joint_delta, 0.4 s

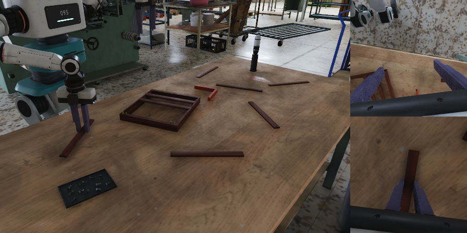R joints 85 56 -102 95 -95 74 -69, 471 -316 27, 0 0 -100, 94 34 0, 24. L joints -22 133 31 105 129 -82 33, 408 310 304, 0 0 -100, 0 100 0, 128. Torso joints 326. Base. Camera 1181 -967 559, -38 80 -47, 90 43 0

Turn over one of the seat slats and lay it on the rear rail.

R538527549513597527453476
